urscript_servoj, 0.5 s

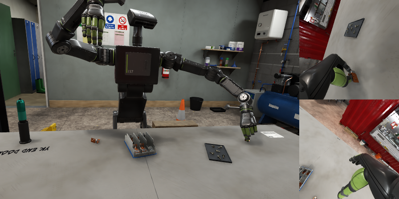R joints 102 39 -54 92 -110 109 -137, 515 -214 469, 0 0 -100, 100 0 0, 96, tips 15 -12 123, 21 106 124, 4 106 125, -13 107 122, -28 104 102. L joints 45 73 -67 65 123 -35 -85, 498 554 25, 24 25 -94, -72 69 0, 0, tips 15 -37 124, 17 -55 126, 7 -44 66, -9 -40 59, -21 -39 53. Torso joints 403. Base. Camera 1237 -176 441, -94 22 -25, 21 98 6
servoj([1.7764, 0.6876, -0.9475, 1.6018, -1.9139, 1.8950, -2.3903]) # right
rq_move(0) # right
set_thumb([0.015, -0.012, 0.123]) # right
set_index([0.021, 0.106, 0.124]) # right
set_middle([0.004, 0.106, 0.125]) # right
set_ring([-0.013, 0.107, 0.122]) # right
set_little([-0.028, 0.104, 0.102]) # right
servoj([0.7898, 1.2777, -1.1609, 1.1314, 2.1389, -0.6093, -1.4826]) # left
rq_move(255) # left
set_thumb([0.015, -0.037, 0.124]) # left
set_index([0.017, -0.055, 0.126]) # left
set_middle([0.007, -0.044, 0.066]) # left
set_ring([-0.009, -0.040, 0.059]) # left
set_little([-0.021, -0.039, 0.053]) # left
set_torso([0.403])
set_base([0.000, 0.000, 0.0000])

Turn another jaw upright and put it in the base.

servoj([0.7541, 1.4760, -1.2142, 1.5020, 2.0082, -0.4566, -1.2252]) # left
rq_move(254) # left
set_thumb([0.016, -0.045, 0.121]) # left
set_index([0.017, -0.047, 0.123]) # left
set_middle([0.007, -0.045, 0.063]) # left
set_ring([-0.010, -0.042, 0.057]) # left
set_little([-0.021, -0.041, 0.051]) # left
set_base([0.000, 0.000, 0.0002])
